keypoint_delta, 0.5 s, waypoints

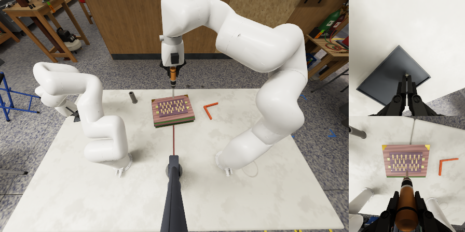R -7 390 513, 0 100 -2, 98 0 19, 31. L -757 756 485, 0 100 0, -53 0 -85, 2. Camera 794, 0 85 53, 100 0 0

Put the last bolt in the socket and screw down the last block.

R500499500530500506470500494 L536439506521500503527498485
